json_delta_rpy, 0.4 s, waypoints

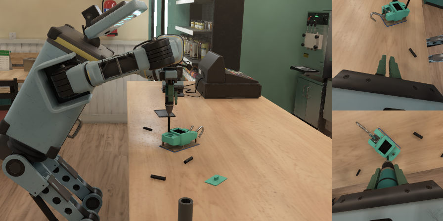R 458 -16 221, 3 -1 -100, 1 -100 1, 36. L 514 316 120, 0 -71 -70, -100 0 0, 10. Base. Camera 293 -1575 578, 9 96 -26, 100 -9 2

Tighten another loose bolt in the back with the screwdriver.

{"right": {"position": {"x": -0.3, "y": -0.2, "z": -5.3}, "rotation": {"roll": 0.1, "pitch": -0.1, "yaw": 0.0}, "grip": 0.00}, "left": {"position": {"x": -0.3, "y": -0.2, "z": 0.2}}, "base": {"forward": 0.0, "left": -0.1, "turn_left": 0.0}}
